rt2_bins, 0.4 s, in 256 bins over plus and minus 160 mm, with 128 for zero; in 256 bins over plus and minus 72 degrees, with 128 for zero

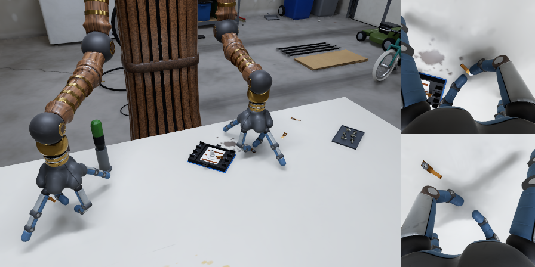R 602 -477 28, 0 0 -100, 80 60 0, 34, tips 0 -27 163, 146 0 158, 0 27 163, -146 0 157. L 506 188 11, 0 0 -100, -34 94 0, 16, tips 0 18 163, 146 0 157, 0 -17 163, -146 0 157. Base. Camera 1364 -362 745, -77 30 -56, 36 93 1

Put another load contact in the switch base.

0 128 128 128 128 128 128 211 128 128 128 128 128 128 128 128 128 128 128 128 128 128 120 128 128 128 234 128 128 128 128 128 128 128 128 128 128 128 128 128 128 128
